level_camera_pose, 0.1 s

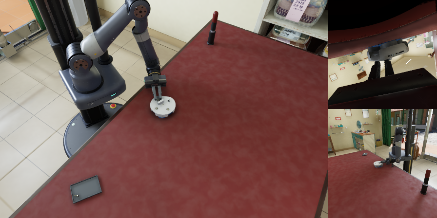R -30 917 804, 15 20 -97, 99 2 15, 14. Base. Camera 966, 0 78 62, 100 0 0
R493729451515520403599502515014 B500500500

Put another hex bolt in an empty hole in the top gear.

hold
